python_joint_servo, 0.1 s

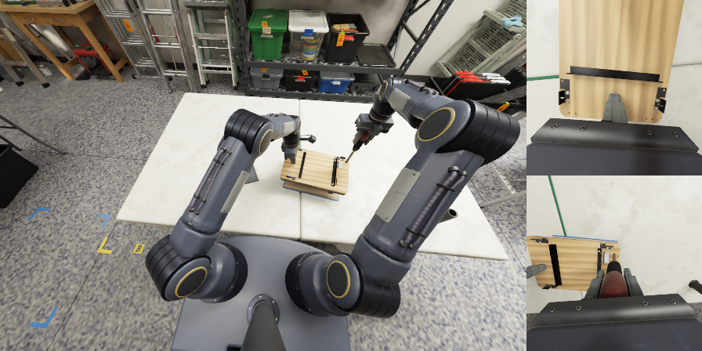R joints 3 41 -12 65 -12 70 -9, 579 -348 255, 1 0 -100, -1 -100 0, 35. L joints -33 73 -20 60 15 54 97, 559 -91 111, -4 -20 -98, -98 18 0, 0. Torso joints 560. Base. Camera 42 5 799, 52 5 -85, 10 -100 0
right.servo_j([0.061, 0.724, -0.216, 1.129, -0.212, 1.221, -0.149])
right.gripper.move(0.035)
left.servo_j([-0.581, 1.280, -0.341, 1.050, 0.265, 0.946, 1.694])
left.gripper.move(0.000)
torso.move(0.560)
base.move(0.000, 0.000, 0.000)

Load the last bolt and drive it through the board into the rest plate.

right.servo_j([0.065, 0.726, -0.215, 1.138, -0.210, 1.210, -0.151])
right.gripper.move(0.000)
left.servo_j([-0.579, 1.286, -0.340, 1.050, 0.266, 0.940, 1.692])
